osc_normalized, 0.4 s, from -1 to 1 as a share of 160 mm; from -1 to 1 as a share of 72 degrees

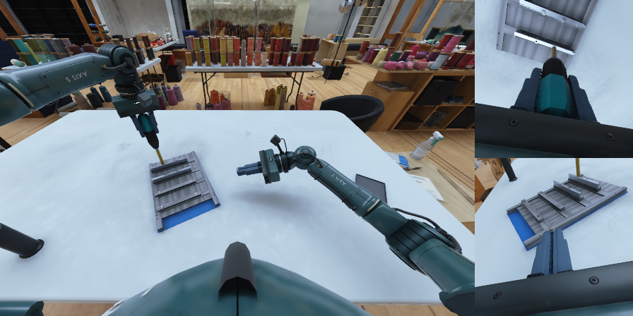R 481 -11 89, -1 96 -28, 100 1 0, 2. L 569 297 193, 1 1 -100, -54 84 1, 34. Base. Head 0 42. Camera 112 0 481, 74 0 -67, 0 -100 0

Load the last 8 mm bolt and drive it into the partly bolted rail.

[0.000, 0.000, 0.000, 0.000, 0.000, 0.000, 1.00, -0.003, 0.001, 0.046, -0.002, -0.003, 0.028, 0.99, 0.000, 0.000, 0.000, 0.000, 0.000]
